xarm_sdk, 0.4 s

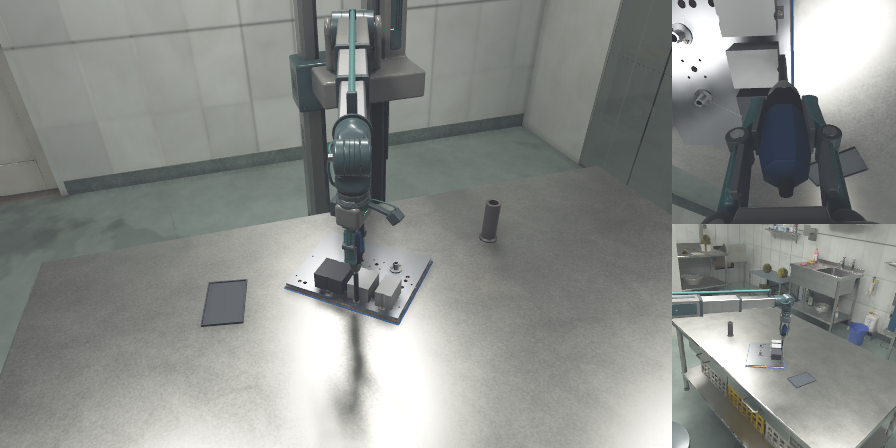R 851 -233 165, -2 1 -100, 75 -66 -2, 30. Base. Camera 1682 -464 831, -80 19 -57, 25 97 -4
arm.set_servo_cartesian([851.4, -233.0, 164.6, -178.9, 0.4, 48.6])
arm.set_gripper_position(267)
base.move(0.0, 0.0, 0.0)

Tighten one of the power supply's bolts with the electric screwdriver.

arm.set_servo_cartesian([866.7, -228.2, 185.1, -178.9, 0.5, 48.6])
arm.set_gripper_position(177)
